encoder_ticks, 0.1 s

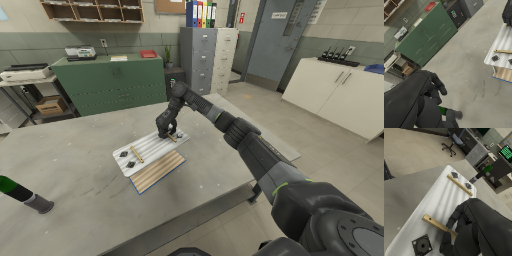R joints 77 23 -56 57 99 -96 -75, 554 -126 951, 0 0 -100, -30 95 0, 0, tips 18 34 106, 19 55 108, 7 44 69, -10 41 61, -21 40 55. L joints 130 73 -92 119 94 -83 36, 406 290 1152, 0 0 -100, -98 21 0, 17, tips 17 -25 107, 17 -69 108, 6 -43 74, -10 -41 66, -21 -39 59. Torso joints 276. Base. Head -24 36. Camera 99 -35 1377, 70 -33 -63, -41 -91 2
2928,2309,1414,2695,3170,951,1196,0,18,34,106,19,55,108,7,44,69,-10,41,61,-21,40,55,3523,2875,999,3404,3114,1105,2463,17,17,-25,107,17,-69,108,6,-43,74,-10,-41,66,-21,-39,59,276,0,0,2048,1771,2463

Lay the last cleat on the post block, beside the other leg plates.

2927,2307,1414,2691,3170,951,1191,0,18,35,106,20,52,106,7,44,69,-10,41,62,-21,40,56,3523,2875,999,3404,3114,1105,2463,16,17,-25,107,17,-70,107,6,-44,74,-10,-41,65,-21,-39,59,276,0,0,2048,1772,2463
